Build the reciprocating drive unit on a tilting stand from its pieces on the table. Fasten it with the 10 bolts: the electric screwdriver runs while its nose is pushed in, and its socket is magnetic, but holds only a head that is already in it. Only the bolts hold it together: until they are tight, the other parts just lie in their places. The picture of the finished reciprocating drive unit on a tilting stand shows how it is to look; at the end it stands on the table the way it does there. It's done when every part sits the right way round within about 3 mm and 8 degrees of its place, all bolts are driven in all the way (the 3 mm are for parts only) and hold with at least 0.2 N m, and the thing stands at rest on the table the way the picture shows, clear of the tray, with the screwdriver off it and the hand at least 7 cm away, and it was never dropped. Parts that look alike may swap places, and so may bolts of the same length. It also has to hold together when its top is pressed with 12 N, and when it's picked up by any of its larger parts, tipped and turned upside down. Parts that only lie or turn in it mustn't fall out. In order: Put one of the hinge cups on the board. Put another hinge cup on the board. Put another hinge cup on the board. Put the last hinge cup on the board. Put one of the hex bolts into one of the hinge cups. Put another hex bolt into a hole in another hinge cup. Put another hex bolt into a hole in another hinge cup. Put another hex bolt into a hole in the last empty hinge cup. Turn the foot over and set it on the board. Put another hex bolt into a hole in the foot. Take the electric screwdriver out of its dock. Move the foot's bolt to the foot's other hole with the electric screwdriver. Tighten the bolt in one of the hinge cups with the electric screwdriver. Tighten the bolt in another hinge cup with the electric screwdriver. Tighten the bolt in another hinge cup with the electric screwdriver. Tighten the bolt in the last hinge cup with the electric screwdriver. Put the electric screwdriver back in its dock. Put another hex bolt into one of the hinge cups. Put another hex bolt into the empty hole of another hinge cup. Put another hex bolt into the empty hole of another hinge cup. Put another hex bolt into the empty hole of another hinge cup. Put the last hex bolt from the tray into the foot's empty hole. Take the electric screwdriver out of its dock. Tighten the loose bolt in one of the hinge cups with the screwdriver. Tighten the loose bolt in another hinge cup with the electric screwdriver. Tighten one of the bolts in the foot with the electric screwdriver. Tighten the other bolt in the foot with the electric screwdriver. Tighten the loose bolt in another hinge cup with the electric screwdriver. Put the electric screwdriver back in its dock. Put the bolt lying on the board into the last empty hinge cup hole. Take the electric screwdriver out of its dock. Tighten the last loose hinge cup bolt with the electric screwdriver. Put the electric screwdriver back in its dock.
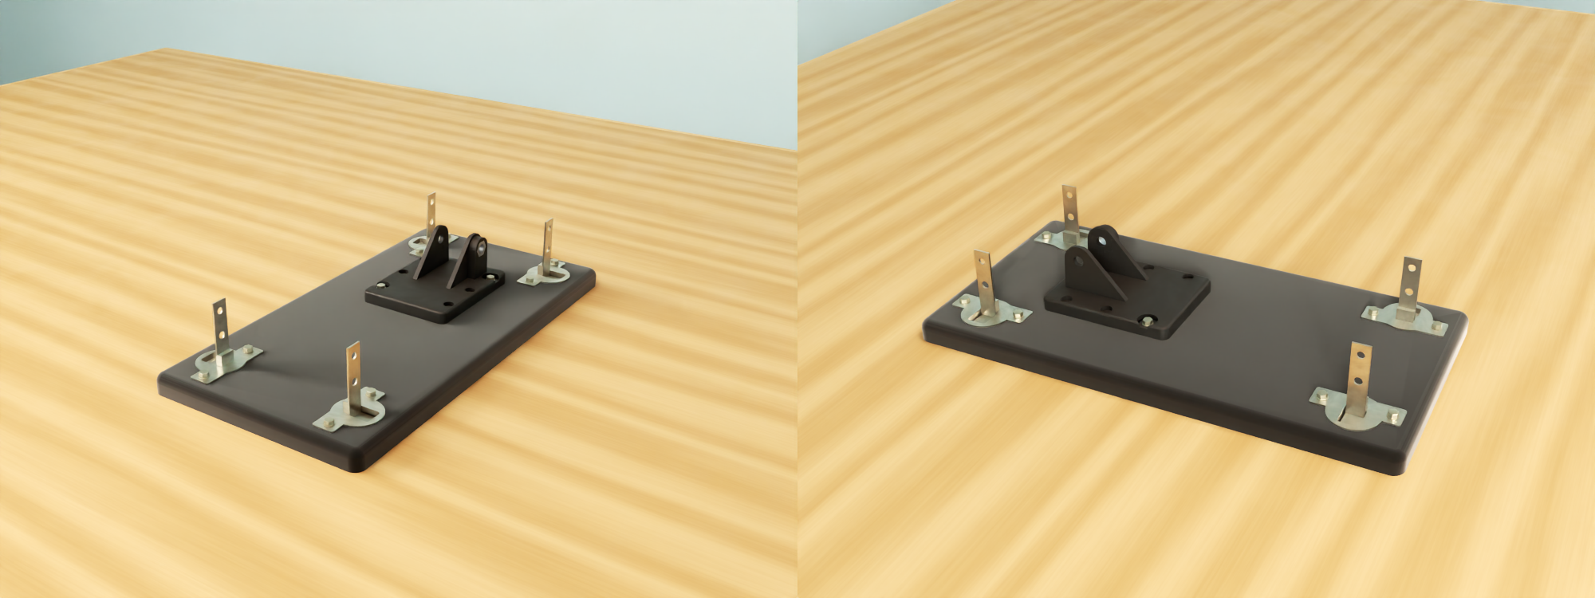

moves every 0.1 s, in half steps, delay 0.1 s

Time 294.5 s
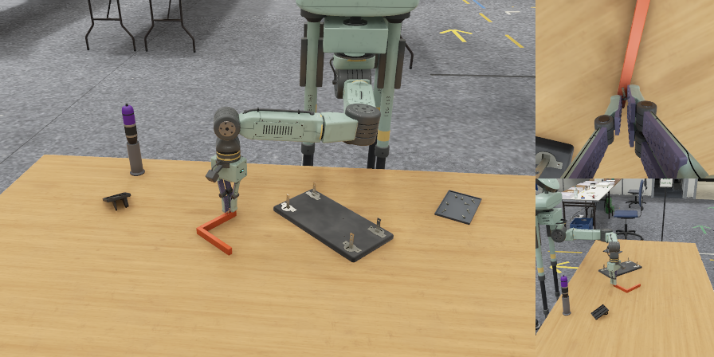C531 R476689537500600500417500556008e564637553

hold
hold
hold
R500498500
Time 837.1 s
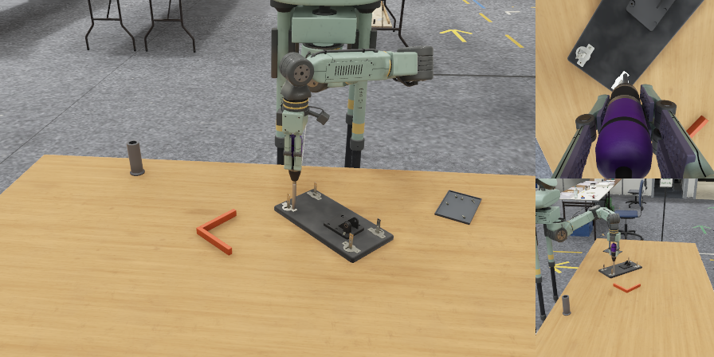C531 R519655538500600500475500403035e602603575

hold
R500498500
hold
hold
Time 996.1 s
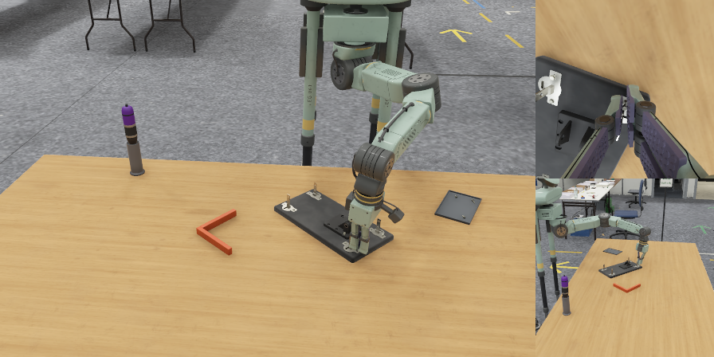C531 R558688490499599513446511416004e604618559

hold
R502504499
hold
hold
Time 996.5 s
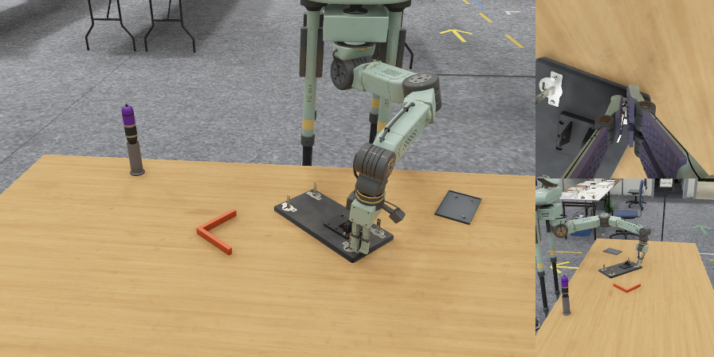C531 R558688489498599513446511416004e604619559

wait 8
R497502503
hold
R499502504
hold
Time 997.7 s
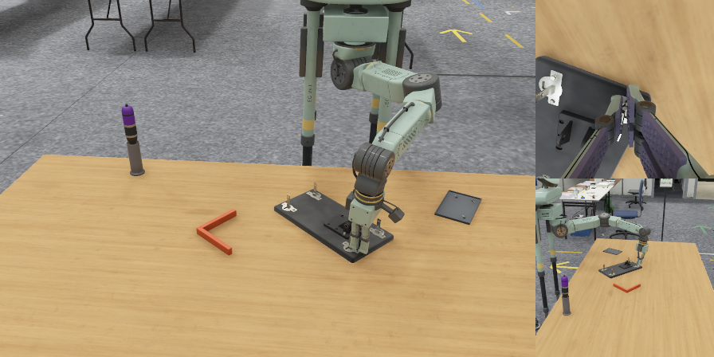C531 R558688490499599513446510416004e604618559

R501502504
R501502502
hold
R502502499
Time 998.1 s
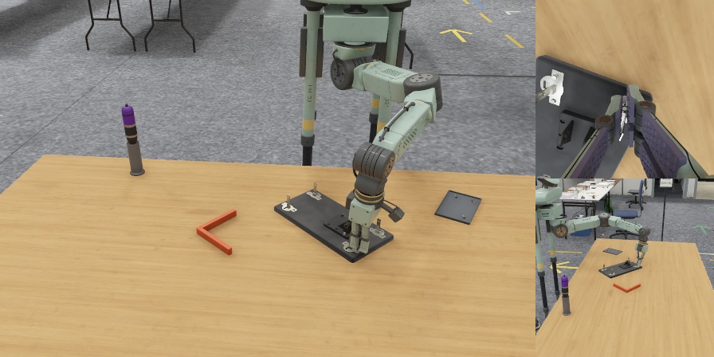C531 R558688490498599513446510416004e605618560

hold
R503502497
R503502497
R503502497
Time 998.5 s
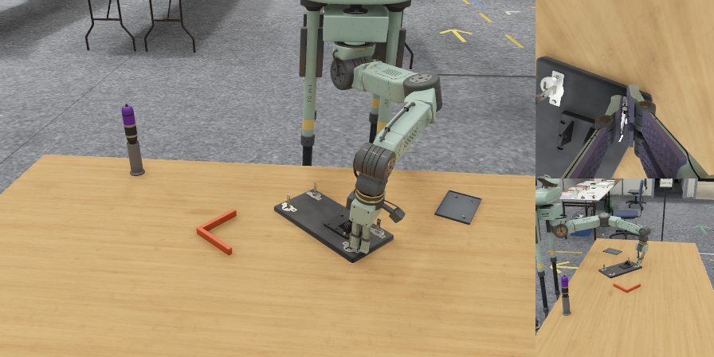C531 R558688490498599514446511416004e605619559

hold
hold
R501502496
hold
hold
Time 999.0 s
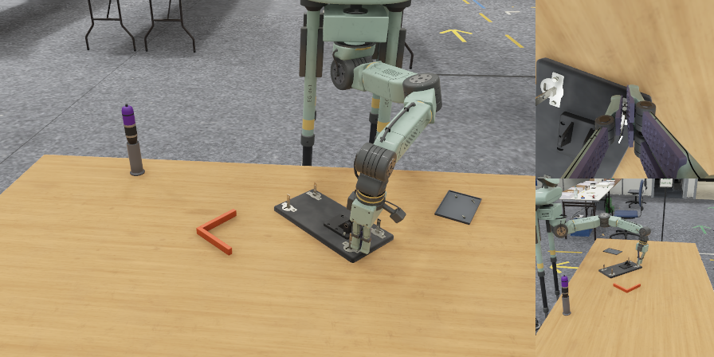C531 R559688489499599513446511416004e604619559

R499500498
hold
R496502499
R496502499
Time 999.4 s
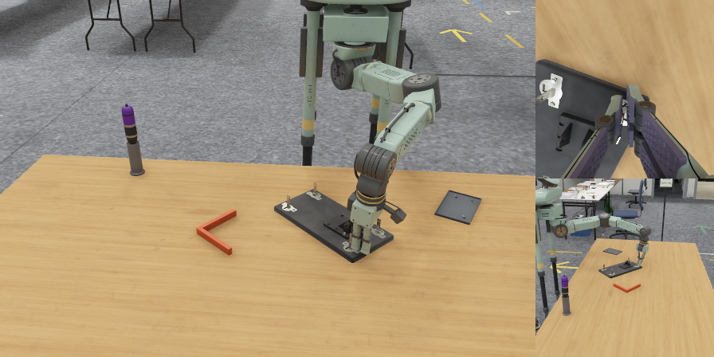C531 R559688489499599513447511416004e604619559

R496502499
R496502499
hold
R496502501
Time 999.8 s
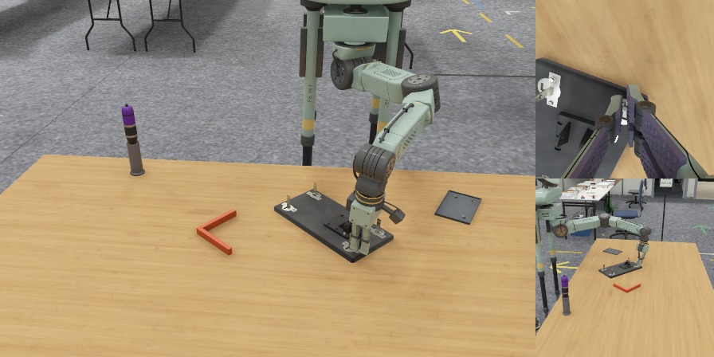C531 R558688489499599513446511416004e603619559

R498500501
R498500501
R497500503
hold
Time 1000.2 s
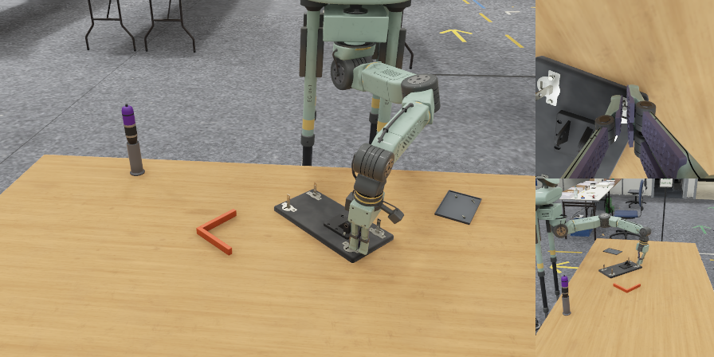C531 R557688489499599513446511416004e603619559

R500502502
R501502502
hold
R504502499
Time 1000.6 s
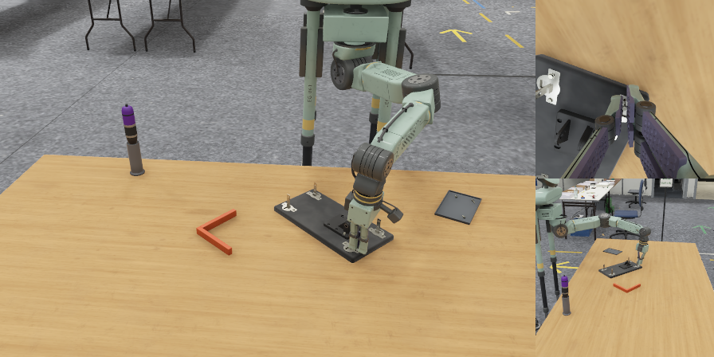C531 R557688490499599513446510416004e604619559

R505502497
hold
hold
hold
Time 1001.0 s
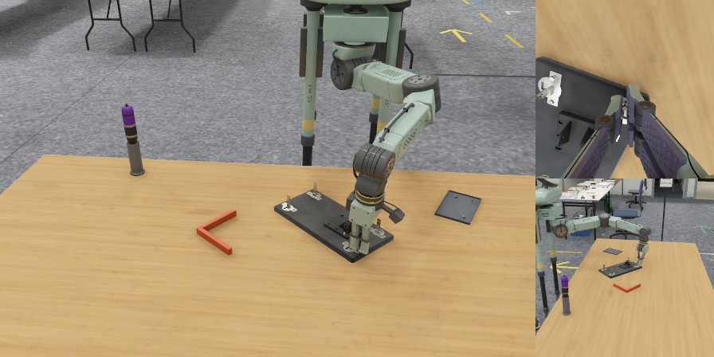C531 R558688489499599513446511416004e604619559

hold
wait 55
R498502500
hold
hold
